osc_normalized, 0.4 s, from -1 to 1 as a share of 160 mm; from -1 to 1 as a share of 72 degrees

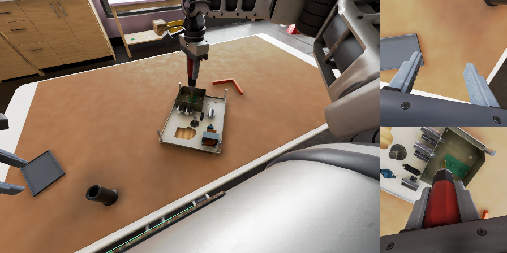R 530 -239 953, 0 2 -100, 100 9 0, 31. L 358 300 932, 0 -1 -100, -100 -9 0, 60. Base. Head -25 54. Camera 106 -31 1250, 53 -25 -81, -42 -91 0

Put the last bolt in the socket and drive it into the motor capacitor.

[0.013, 0.012, -0.028, 0.000, 0.000, 0.000, 1.00, 0.000, 0.000, 0.000, 0.000, 0.000, 0.000, -0.09, 0.000, 0.000, 0.000, 0.000, 0.000]
